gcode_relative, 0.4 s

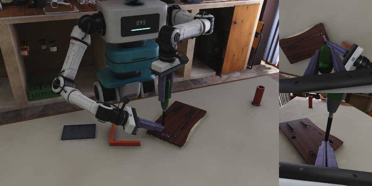R 500 -63 55, 24 89 -40, 97 -26 0, 2. L 502 -52 214, 0 1 -100, 34 -94 -1, 32. Base. Camera 1269 -531 774, -77 37 -52, 42 91 2

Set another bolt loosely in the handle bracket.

T1 G91 G1 X0.0 Y0.0 Z0.0 A0.0 B0.0 C0.0 S16.7
T2 G91 G1 X0.0 Y0.0 Z0.0 A0.0 B0.0 C0.0 S0.3
